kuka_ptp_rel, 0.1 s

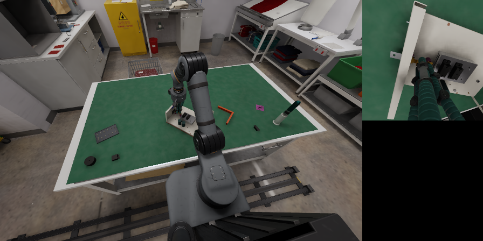R joints 3 -10 37 100 -13 49 -22, 600 39 62, 0 1 -100, 26 -97 -1, 10. Torso joints 681. Base. Camera 12 153 747, 58 -13 -80, -22 -98 0

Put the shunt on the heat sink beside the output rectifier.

PTP_REL {A1 0.00, A2 -0.02, A3 0.01, A4 0.21, A5 0.08, A6 -0.27, A7 0.10}
GRIP(7.1)
